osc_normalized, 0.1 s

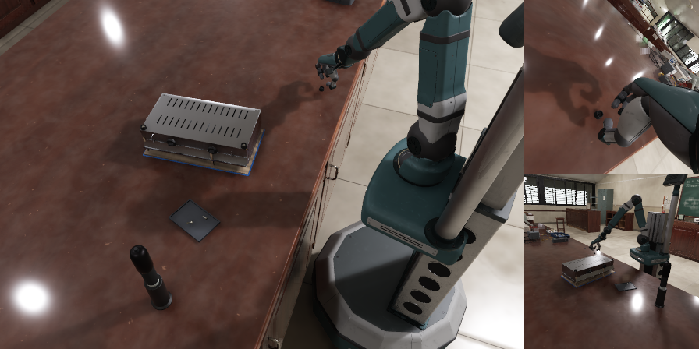R 451 -225 24, 0 0 -100, 85 -53 0, 14, tips 17 27 106, 17 67 108, 6 43 74. Base. Camera 13 847 944, 34 -53 -78, -84 -53 -1

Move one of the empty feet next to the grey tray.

[0.000, 0.000, 0.000, 0.000, 0.000, 0.000, 0.71, 0.000, 0.000, 0.000, 0.000, 0.000, 0.000, 0.000, 0.000, 0.000, 0.000, 0.000, 0.000]
